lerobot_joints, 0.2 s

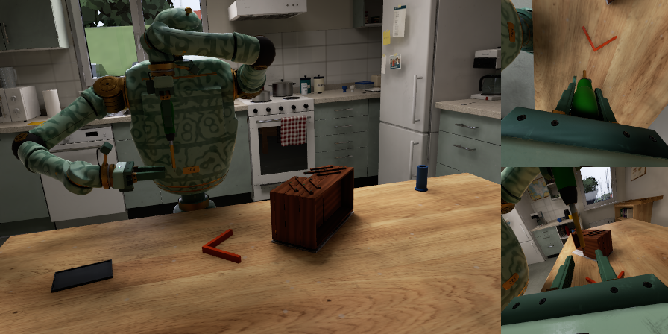R joints 53 56 -68 105 -36 51 -113, 430 -91 245, -1 100 -5, 100 1 -1, 40. L joints 116 3 -85 83 -112 120 -48, 430 -52 384, 0 -1 -100, 100 0 0, 35. Torso joints 324. Base. Camera 1479 -29 538, -94 18 -28, 20 98 -7
{"right_j1.pos": 53.4, "right_j2.pos": 55.8, "right_j3.pos": -67.6, "right_j4.pos": 104.7, "right_j5.pos": -35.7, "right_j6.pos": 51.4, "right_j7.pos": -112.6, "right_grip.pos": 36, "left_j1.pos": 116.2, "left_j2.pos": 3.0, "left_j3.pos": -85.4, "left_j4.pos": 83.2, "left_j5.pos": -112.5, "left_j6.pos": 119.5, "left_j7.pos": -48.4, "left_grip.pos": 31, "t1.pos": 324.3, "forward.pos": 0.0, "left.pos": 0.0, "turn_left.pos": 0.0}

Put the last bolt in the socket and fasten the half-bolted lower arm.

{"right_j1.pos": 52.1, "right_j2.pos": 61.6, "right_j3.pos": -64.7, "right_j4.pos": 103.3, "right_j5.pos": -34.8, "right_j6.pos": 59.8, "right_j7.pos": -117.2, "right_grip.pos": 41, "left_j1.pos": 116.9, "left_j2.pos": 6.7, "left_j3.pos": -85.0, "left_j4.pos": 86.3, "left_j5.pos": -112.2, "left_j6.pos": 120.5, "left_j7.pos": -49.3, "left_grip.pos": 22, "t1.pos": 323.7, "forward.pos": 0.0, "left.pos": 0.0, "turn_left.pos": 0.0}
